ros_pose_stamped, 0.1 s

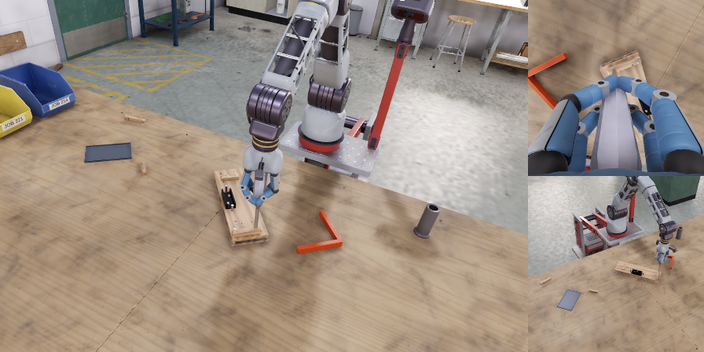R 873 -4 155, -1 -2 -100, 34 -94 1, 0, tips 21 -2 144, 18 8 145, -18 3 145, -18 -6 144. Base. Camera 1562 265 764, -75 -28 -59, -42 91 9
pose: {position: {x: 0.8733, y: -0.0040, z: 0.1552}, orientation: {x: 0.985, y: 0.171, z: -0.006, w: 0.008}}
gripper: {position: 0.0000}
thumb: {thumb_x: 0.0208, thumb_y: -0.0018, thumb_z: 0.1438}
index: {index_x: 0.0184, index_y: 0.0076, index_z: 0.1449}
middle: {middle_x: -0.0184, middle_y: 0.0034, middle_z: 0.1452}
ring: {ring_x: -0.0184, ring_y: -0.0061, ring_z: 0.1443}
base: {forward: 0.0000, left: 0.0000, turn_left: 0.000}

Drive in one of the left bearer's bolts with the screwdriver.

pose: {position: {x: 0.8733, y: -0.0040, z: 0.1526}, orientation: {x: 0.985, y: 0.171, z: -0.005, w: 0.008}}
thumb: {thumb_x: 0.0180, thumb_y: 0.0201, thumb_z: 0.1289}
index: {index_x: 0.0184, index_y: -0.0273, index_z: 0.1209}
middle: {middle_x: -0.0184, middle_y: -0.0304, middle_z: 0.1189}
ring: {ring_x: -0.0184, ring_y: 0.0274, ring_z: 0.1209}
base: {forward: 0.0000, left: -0.0001, turn_left: 0.000}
